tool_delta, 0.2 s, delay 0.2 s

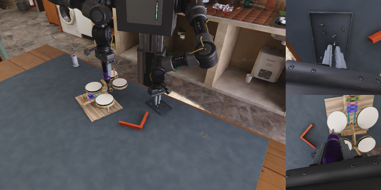R -187 555 898, 0 100 0, -66 0 75, 35. L 91 795 935, -1 100 0, -90 -1 -44, 9. Camera 823, 0 62 78, 100 0 0

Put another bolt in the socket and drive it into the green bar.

R500500499500500500490 L501501513500500500501
